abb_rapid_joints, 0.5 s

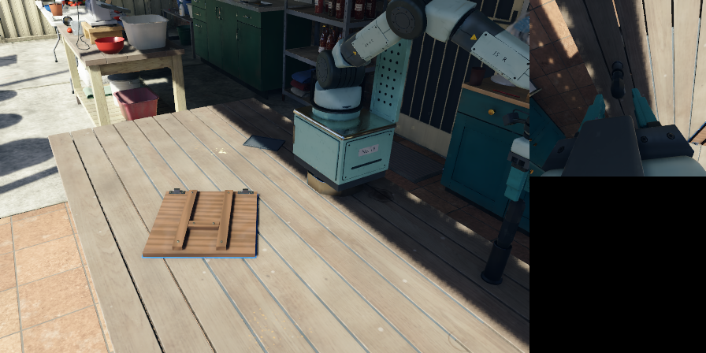R joints -77 50 31 73 -26 63 26, -42 562 252, 0 1 -100, 99 -11 0, 50. Camera 830 963 729, -43 -75 -49, -87 50 0
MoveAbsJ [-76.9,50.4,31.0,73.0,-26.0,63.3,26.4], vmax, fine, tool0;
g_MoveTo 50.2;

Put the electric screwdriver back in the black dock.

Stop;
